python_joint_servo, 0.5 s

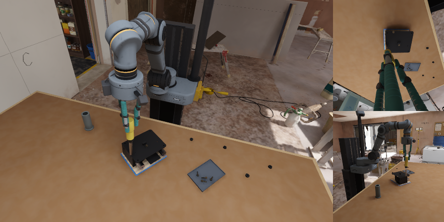R joints -3 3 19 71 -36 109 48, 576 5 257, 0 -1 -100, -99 -12 0, 34. Torso joints 641. Base. Camera 999 224 704, -76 -16 -63, -26 96 8
arm.servo_j([-0.053, 0.056, 0.338, 1.238, -0.621, 1.908, 0.833])
arm.gripper.move(0.034)
torso.move(0.641)
base.move(0.000, 0.000, 0.000)

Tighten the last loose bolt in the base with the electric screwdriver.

arm.servo_j([-0.054, 0.058, 0.344, 1.247, -0.613, 1.895, 0.839])
arm.gripper.move(0.000)
